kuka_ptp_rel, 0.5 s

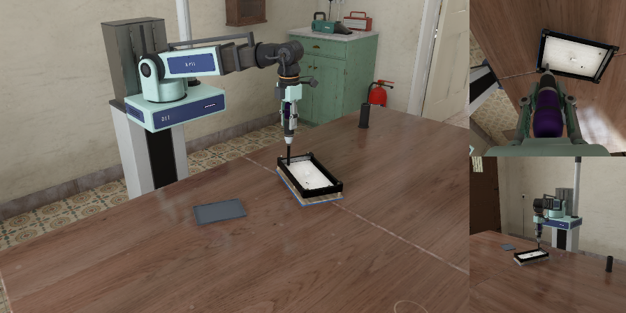R joints -19 99 43 43 0 -98 -62, 564 171 190, 1 0 -100, 99 -17 1, 32. Torso joints 605. Base. Camera 1396 -669 658, -72 53 -44, 61 79 -5

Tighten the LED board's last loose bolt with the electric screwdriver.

PTP_REL {A1 0.13, A2 -0.19, A3 0.3, A4 0.3, A5 0.00, A6 0.18, A7 -0.13}
GRIP(22.6)
